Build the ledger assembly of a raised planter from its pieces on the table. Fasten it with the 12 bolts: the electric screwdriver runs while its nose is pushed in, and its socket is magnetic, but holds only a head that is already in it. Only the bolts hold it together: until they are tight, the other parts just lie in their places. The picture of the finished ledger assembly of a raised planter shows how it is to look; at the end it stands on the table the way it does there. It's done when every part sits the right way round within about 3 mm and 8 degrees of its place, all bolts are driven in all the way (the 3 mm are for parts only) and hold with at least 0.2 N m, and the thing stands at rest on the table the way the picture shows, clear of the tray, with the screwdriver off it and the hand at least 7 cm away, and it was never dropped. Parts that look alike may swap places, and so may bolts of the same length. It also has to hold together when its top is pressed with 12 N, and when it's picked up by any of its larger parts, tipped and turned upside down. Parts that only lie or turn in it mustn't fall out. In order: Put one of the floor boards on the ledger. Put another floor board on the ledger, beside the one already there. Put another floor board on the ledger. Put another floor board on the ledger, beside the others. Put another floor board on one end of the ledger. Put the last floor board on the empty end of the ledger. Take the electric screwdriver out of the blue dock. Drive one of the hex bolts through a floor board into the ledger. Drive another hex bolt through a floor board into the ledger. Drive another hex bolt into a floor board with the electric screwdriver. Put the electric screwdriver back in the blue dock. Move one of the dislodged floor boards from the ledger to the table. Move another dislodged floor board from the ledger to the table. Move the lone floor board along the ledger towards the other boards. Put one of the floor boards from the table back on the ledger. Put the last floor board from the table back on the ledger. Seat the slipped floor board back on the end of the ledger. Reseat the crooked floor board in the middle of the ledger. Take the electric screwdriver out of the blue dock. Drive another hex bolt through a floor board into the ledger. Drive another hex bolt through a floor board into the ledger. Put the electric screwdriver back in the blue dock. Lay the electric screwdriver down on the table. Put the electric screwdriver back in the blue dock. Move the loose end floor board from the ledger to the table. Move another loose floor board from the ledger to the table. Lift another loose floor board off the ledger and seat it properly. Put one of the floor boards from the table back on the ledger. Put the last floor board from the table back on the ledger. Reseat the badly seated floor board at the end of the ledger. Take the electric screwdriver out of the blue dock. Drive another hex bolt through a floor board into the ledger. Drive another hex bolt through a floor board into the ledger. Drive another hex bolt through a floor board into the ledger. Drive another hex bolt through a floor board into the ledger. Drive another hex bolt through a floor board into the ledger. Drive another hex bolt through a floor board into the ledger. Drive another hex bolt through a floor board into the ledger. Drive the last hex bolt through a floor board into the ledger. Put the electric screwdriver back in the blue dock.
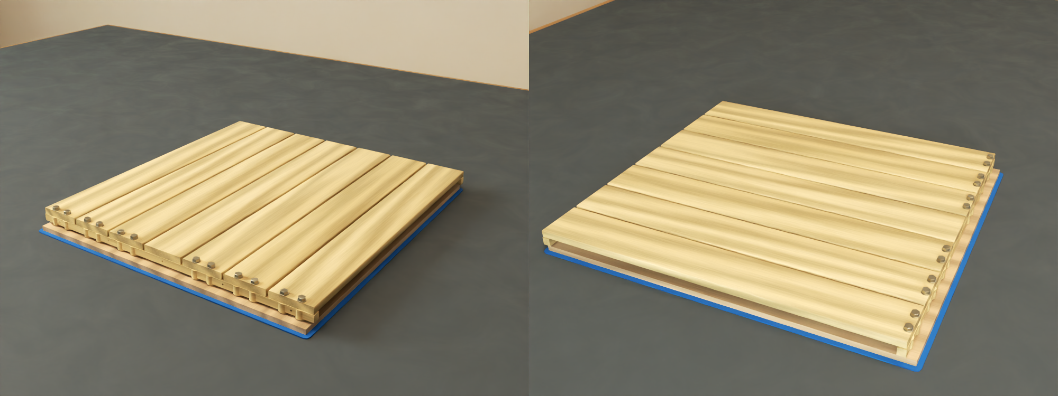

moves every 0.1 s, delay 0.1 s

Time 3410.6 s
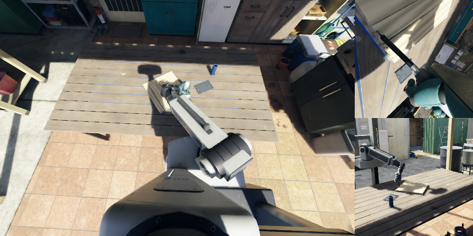C569 R527690375595531489500535594000t536565602i518532574m505529574r492526568l481527569e494651337

R489491493508500488500
R487491492509500486500
R487492491508500487500r500502486
R487494491508500488500
R489496493506500490500
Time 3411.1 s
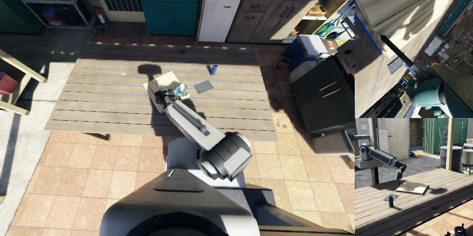C569 R520685370599508493506519598000t536565602i518532574m505529574r492526568l481527569e484659331

R494499497503500494500
Rt498502498l502501478
hold
R501500502
hold
